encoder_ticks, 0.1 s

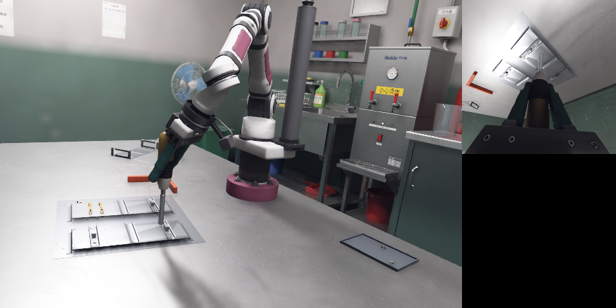R joints -40 38 89 -55 73 98, 409 186 153, 27 -43 -86, 86 52 1, 33. Camera 711 862 376, -57 -79 -22, -82 56 10
1590,2479,3063,1426,2877,3161,33

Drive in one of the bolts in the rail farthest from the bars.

1573,2468,3096,1436,2866,3187,1
